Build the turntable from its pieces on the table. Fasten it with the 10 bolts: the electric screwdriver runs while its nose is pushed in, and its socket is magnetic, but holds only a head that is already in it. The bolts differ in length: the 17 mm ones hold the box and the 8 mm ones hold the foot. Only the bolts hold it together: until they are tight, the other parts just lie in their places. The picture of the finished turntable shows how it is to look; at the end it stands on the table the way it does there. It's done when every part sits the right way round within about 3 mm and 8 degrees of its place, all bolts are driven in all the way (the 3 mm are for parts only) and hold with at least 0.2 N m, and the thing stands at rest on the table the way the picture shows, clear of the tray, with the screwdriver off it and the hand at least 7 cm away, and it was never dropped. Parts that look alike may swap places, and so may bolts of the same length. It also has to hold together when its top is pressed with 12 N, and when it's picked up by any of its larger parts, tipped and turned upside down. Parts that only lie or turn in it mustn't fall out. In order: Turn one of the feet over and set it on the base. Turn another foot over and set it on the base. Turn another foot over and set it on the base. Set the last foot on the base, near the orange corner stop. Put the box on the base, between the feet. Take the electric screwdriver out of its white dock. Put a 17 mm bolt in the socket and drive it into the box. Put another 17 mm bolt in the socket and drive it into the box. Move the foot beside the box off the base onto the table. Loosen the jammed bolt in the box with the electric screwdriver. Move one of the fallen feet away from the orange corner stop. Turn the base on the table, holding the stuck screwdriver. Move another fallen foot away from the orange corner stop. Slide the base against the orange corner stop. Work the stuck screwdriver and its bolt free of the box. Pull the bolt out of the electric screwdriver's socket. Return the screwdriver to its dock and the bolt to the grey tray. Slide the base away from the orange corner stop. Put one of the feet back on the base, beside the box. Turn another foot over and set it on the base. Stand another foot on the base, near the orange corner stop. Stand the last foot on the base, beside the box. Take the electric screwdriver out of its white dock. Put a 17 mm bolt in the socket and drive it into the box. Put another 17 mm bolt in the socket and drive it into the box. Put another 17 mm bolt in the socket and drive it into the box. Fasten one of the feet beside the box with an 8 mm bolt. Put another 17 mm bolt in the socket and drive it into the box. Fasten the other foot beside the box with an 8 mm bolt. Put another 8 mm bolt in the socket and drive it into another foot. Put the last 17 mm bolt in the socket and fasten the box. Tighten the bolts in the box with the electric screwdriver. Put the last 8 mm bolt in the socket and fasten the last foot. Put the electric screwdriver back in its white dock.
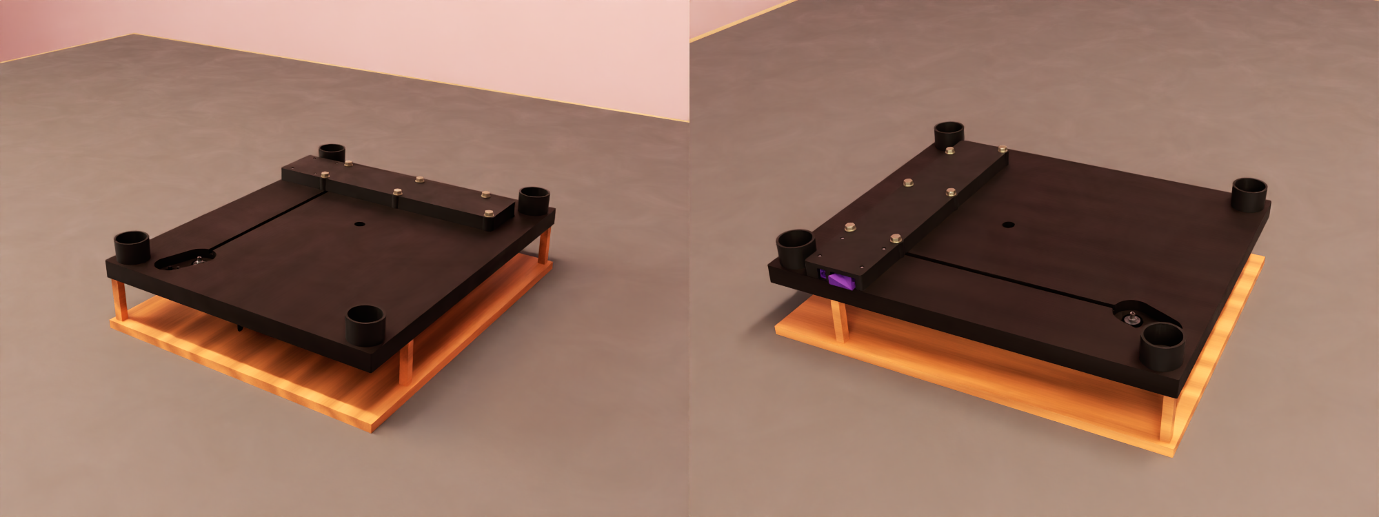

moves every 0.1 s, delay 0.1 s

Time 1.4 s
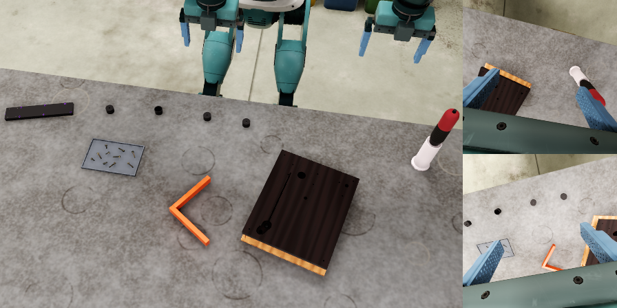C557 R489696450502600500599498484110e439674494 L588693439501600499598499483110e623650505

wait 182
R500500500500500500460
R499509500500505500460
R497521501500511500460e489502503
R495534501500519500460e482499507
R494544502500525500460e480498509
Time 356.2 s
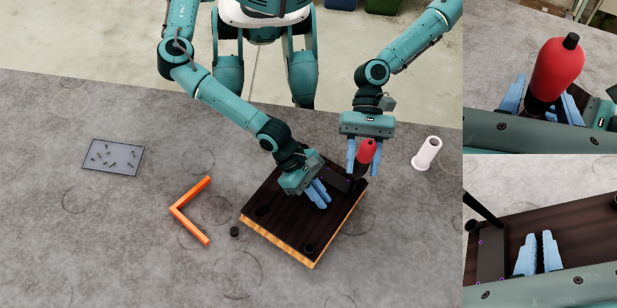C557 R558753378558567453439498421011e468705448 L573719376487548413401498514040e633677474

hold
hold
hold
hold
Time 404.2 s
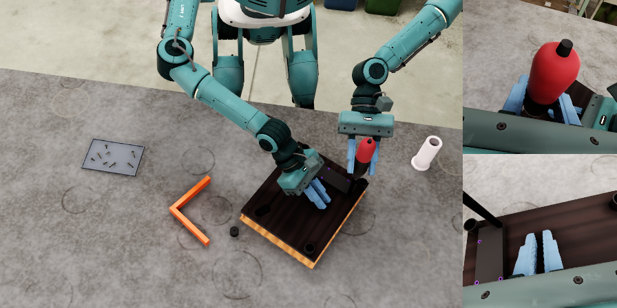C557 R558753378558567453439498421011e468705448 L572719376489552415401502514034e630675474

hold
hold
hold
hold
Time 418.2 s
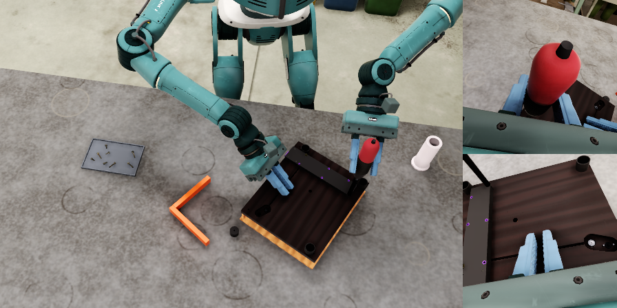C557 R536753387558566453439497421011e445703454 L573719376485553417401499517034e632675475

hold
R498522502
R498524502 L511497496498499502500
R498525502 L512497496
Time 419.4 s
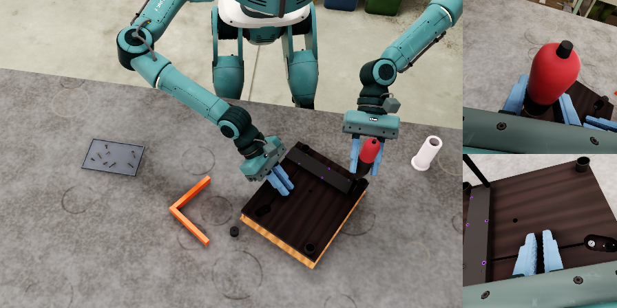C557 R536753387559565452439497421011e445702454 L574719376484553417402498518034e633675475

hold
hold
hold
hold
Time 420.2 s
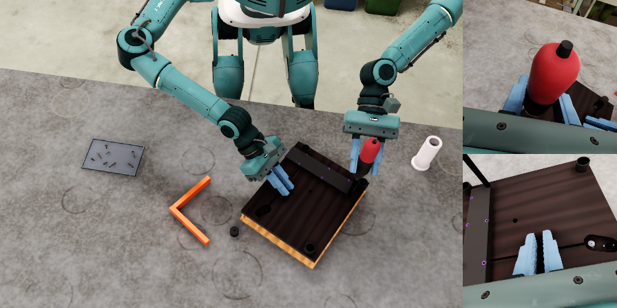C557 R537753387559565452439497421011e445703454 L574719376484553416402498518034e633675475

L517498494
L517498494499497501500
hold
hold
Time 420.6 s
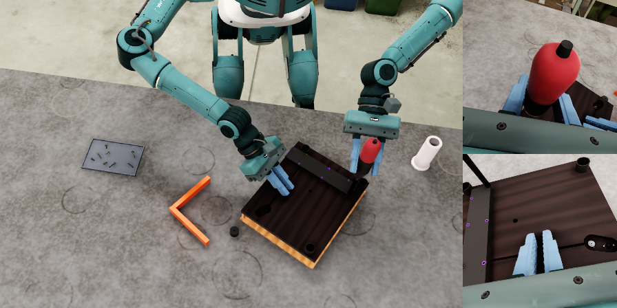C557 R537753387559565452439497421011e445703454 L574719376483552416402498518034e633675475

hold
hold
hold
hold
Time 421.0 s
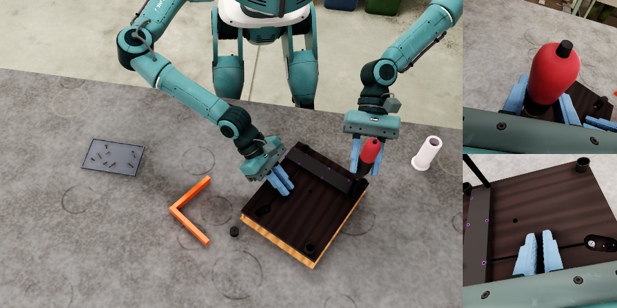C557 R537753387559565452439497421011e445703454 L574719376483552416402498518034e633675475

hold
hold
hold
hold
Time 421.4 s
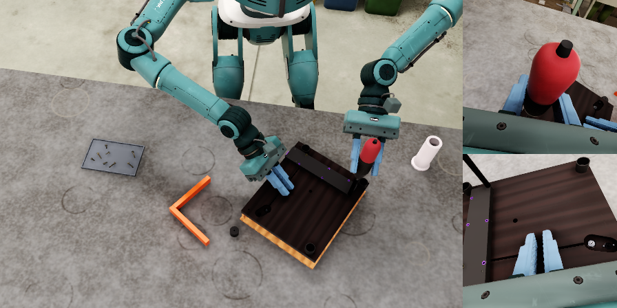C557 R537753387559565452439497421011e445703454 L574719376483552416402498518034e633676475

R497530503 L517498494
R497532503 L518498494500497501500
L519498494
L520498494
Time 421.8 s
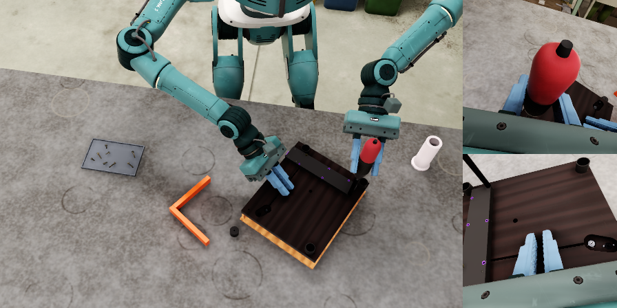C557 R537753387559564452439497421011e445703454 L574719376483552416402498518034e634676475

L520498494500497501500
hold
hold
hold
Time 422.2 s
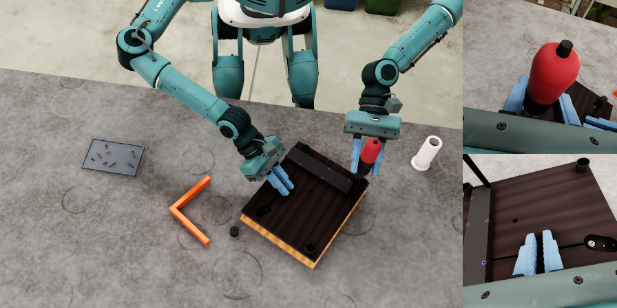C557 R537753387560564452439497421011e445703454 L574719376482552416402497519034e634676476

hold
hold
hold
hold
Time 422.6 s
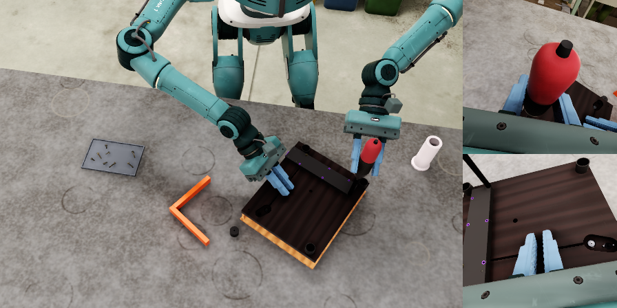C557 R537753387560564452439497421011e445703454 L574719376483552416402498519034e634676476

hold
hold
hold
R497533503
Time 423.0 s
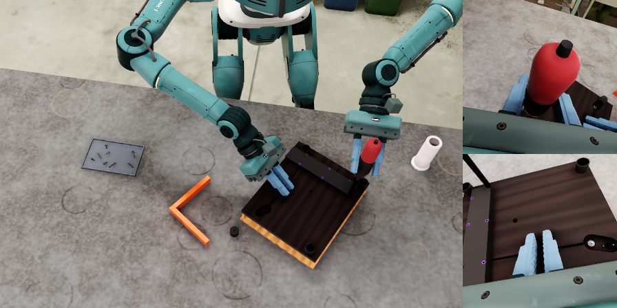C557 R537753387560564452439497421011e445703454 L574719376483552416402497519034e634676476

R497534503 L520498494500497501500
R497535502 L521498493500497502500
L522498493
L522498493
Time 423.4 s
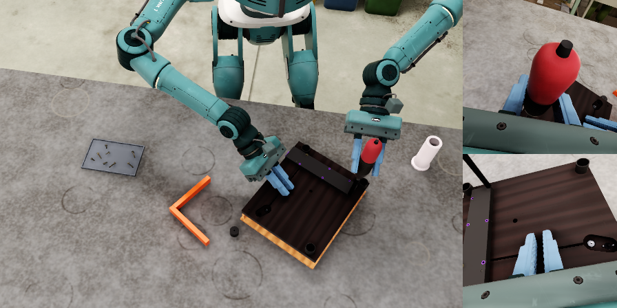C557 R537753387560564452439497421011e445703454 L574719376482552417402497520034e634676476

hold
L522498493500496502500
hold
hold
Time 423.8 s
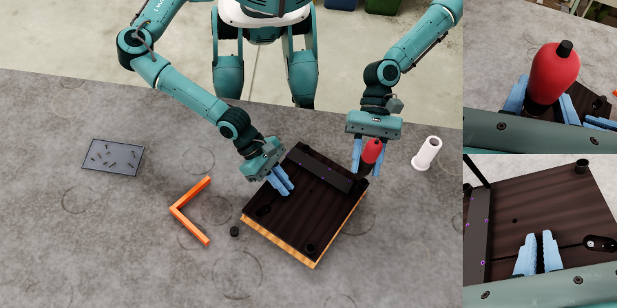C557 R537753386560564452439497421011e445703454 L574719376481552417402497520034e634676476

hold
hold
hold
hold
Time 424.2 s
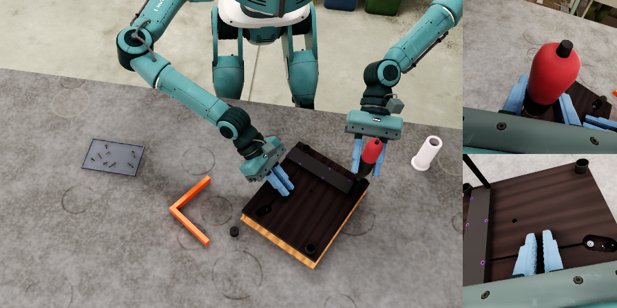C557 R537753386560564452439497421011e445703454 L574719376482552417402497520034e634676476

hold
hold
R497536504
L522499493
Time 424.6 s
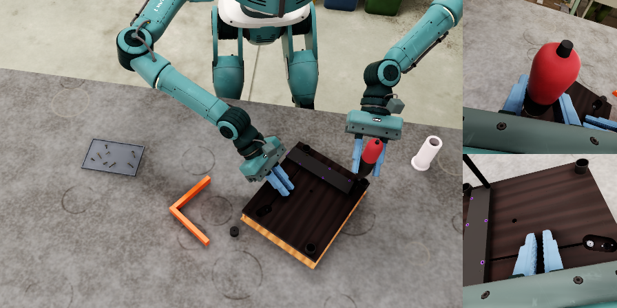C557 R537753386560564452439497421011e445703454 L574719376482552417402497520034e634676476

R497537504 L523499492
L524500492501496501500
hold
hold
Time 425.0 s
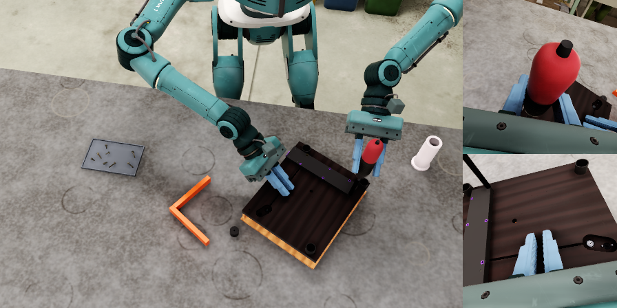C557 R537753386560563451439497421011e445703454 L575719376481552417402497520034e634676476

hold
L524500492
hold
hold
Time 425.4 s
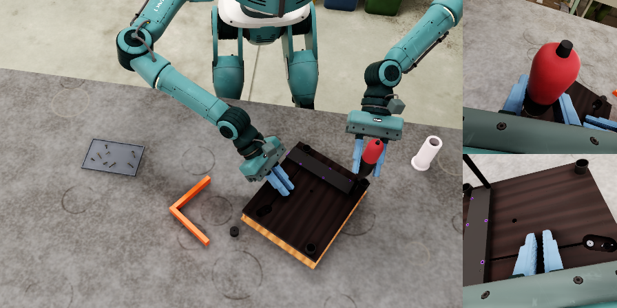C557 R537753387560563451439497421011e445703454 L575719376481552417402497520034e634676476

hold
hold
hold
hold
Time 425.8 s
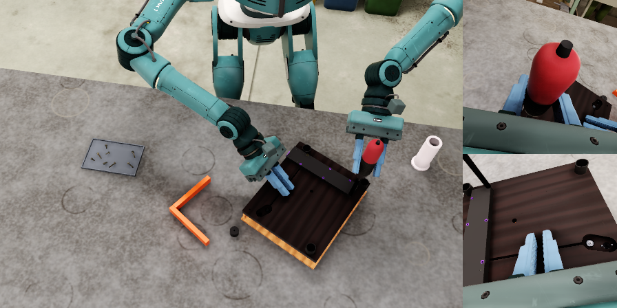C557 R537753387560563451439497421011e445703454 L575719376481552417402496520034e634676476

hold
hold
L524500493
L525500492500496500500
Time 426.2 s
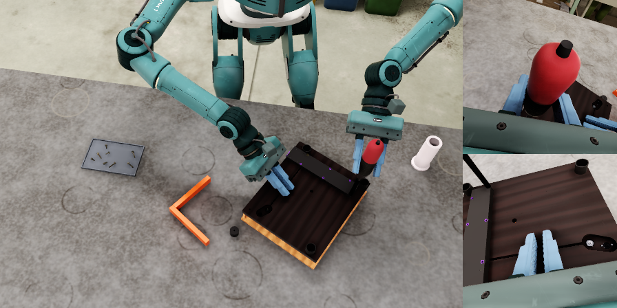C557 R537753387560563451439497421011e445703454 L575719376481553417402497520034e634676476

L526500492
L527500492
hold
hold
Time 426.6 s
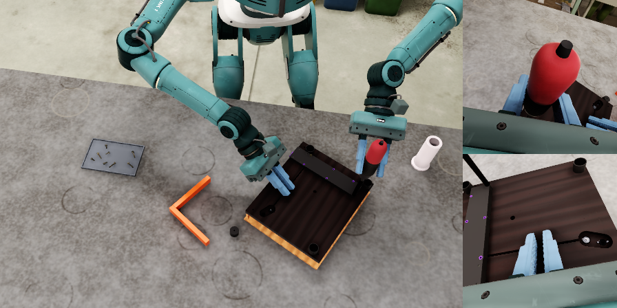C557 R537753387560563451439497421011e445703454 L577719375482553417402497520034e635676476

R496537503
hold
hold
hold
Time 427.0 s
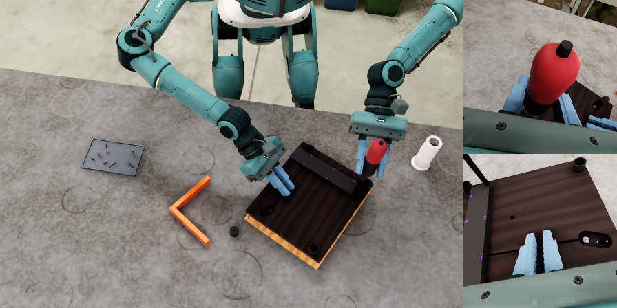C557 R537753387560563451439497421011e445703454 L577719376482553417402497520034e635676476

hold
hold
hold
hold
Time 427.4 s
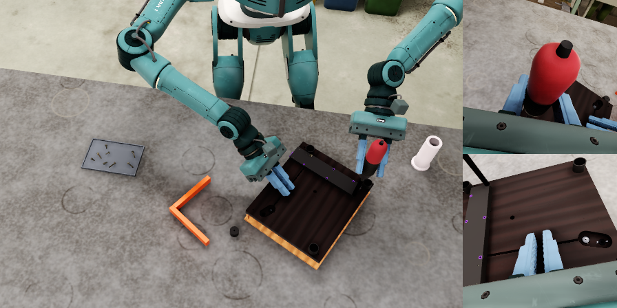C557 R537753387560563451439497421011e445703454 L577719375482553417402497520034e635676476

hold
L521500493
hold
L522500493
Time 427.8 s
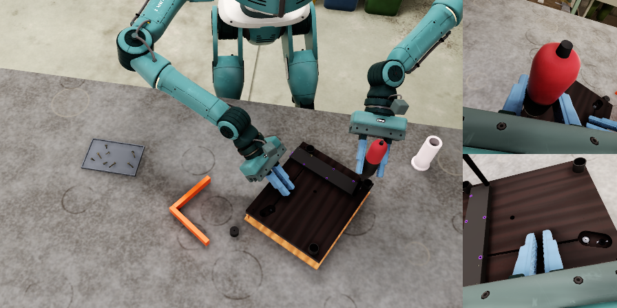C557 R537753387560563451439497421011e445703454 L577719375482553417402497520034e635676476

L523500493499497500500
hold
hold
hold
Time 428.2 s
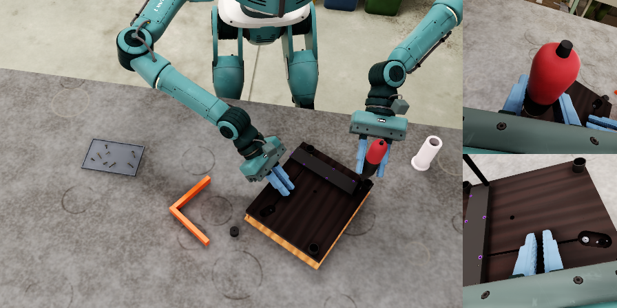C557 R537753387560563451439497421011e445703454 L577719376481552417402497521034e635676477

hold
hold
hold
hold
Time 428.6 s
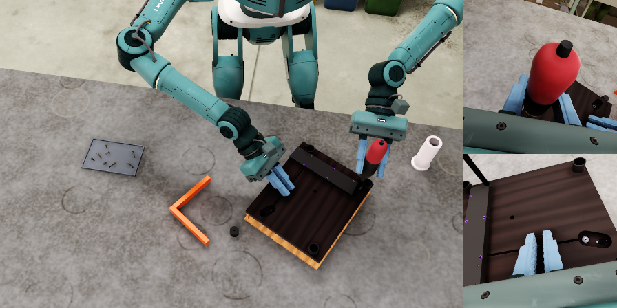C557 R537753387560563451439497421011e445703454 L577719376481552417402497521034e635676477

hold
hold
hold
hold
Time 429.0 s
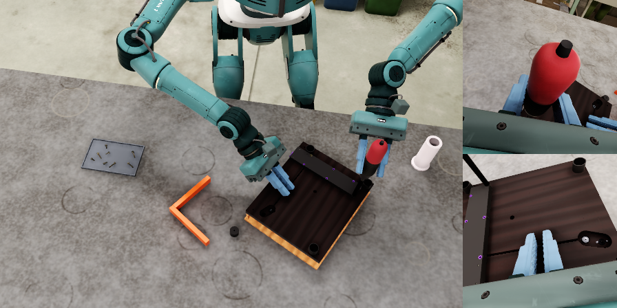C557 R537753387560563451439497421011e445703454 L577719376481552417402497521034e635676477

hold
hold
hold
hold
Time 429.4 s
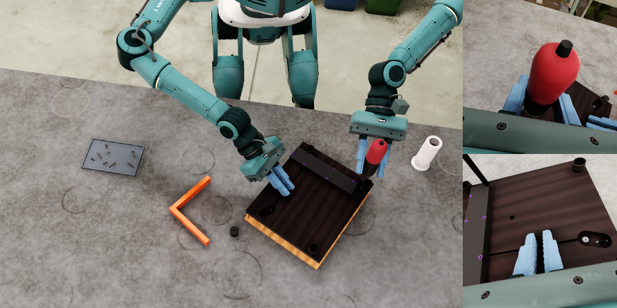C557 R537753387560563451439497421011e445703454 L577719376481552417402497521034e636676477

hold
hold
hold
hold
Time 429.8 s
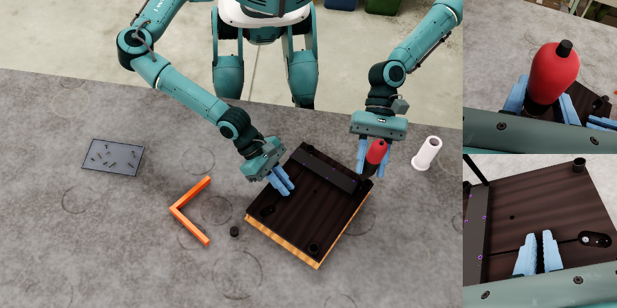C557 R537753387560563451439497421011e445703454 L577719375481552417402497521034e635676477

hold
hold
hold
hold
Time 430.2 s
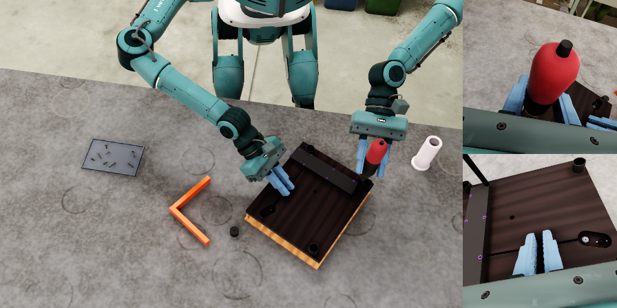C557 R537753387560563451439497421011e445703454 L577719376481552417402497521034e636676477

hold
hold
hold
hold
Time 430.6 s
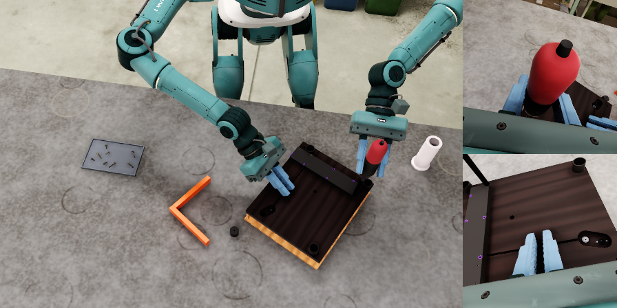C557 R537753387560563451439497421011e445703454 L577719375481552417402497521034e636676477

hold
hold
hold
hold
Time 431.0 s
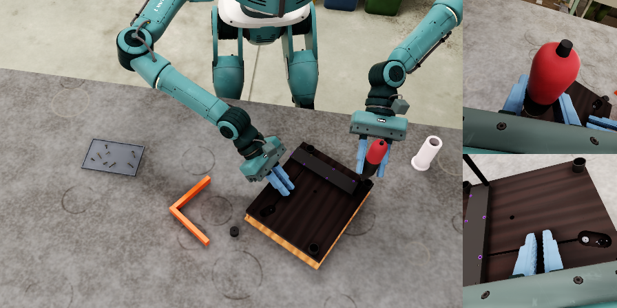C557 R537753387560563451439497421011e445703454 L577719375481552417402497521034e636676477

hold
hold
hold
hold
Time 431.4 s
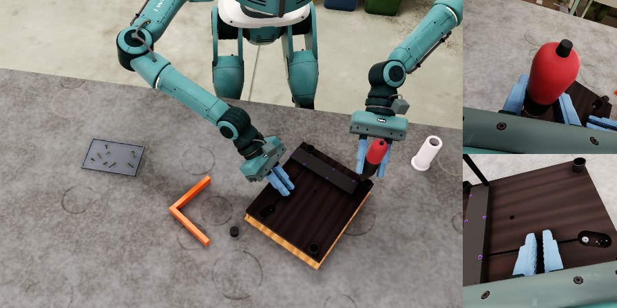C557 R537753387560563451439497421011e445703454 L577719375481552417402497521034e636676477

hold
hold
hold
hold
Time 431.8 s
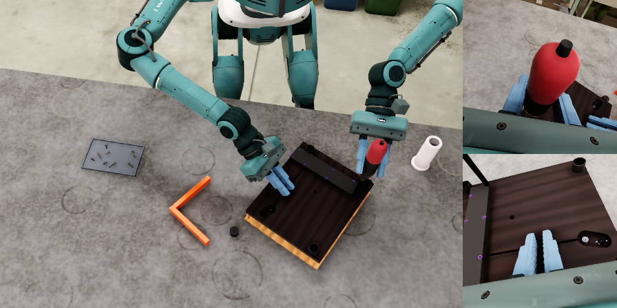C557 R537753387560563451439497421011e445703454 L577719375481552417402497521034e636676477

hold
L523501493
hold
hold
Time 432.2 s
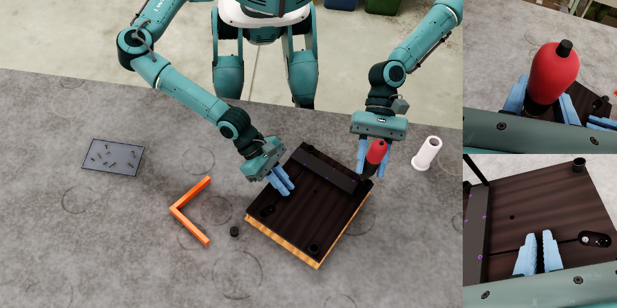C557 R537753387560563451439497421011e445703454 L577719375481552417402497521034e636676477

hold
hold
hold
hold
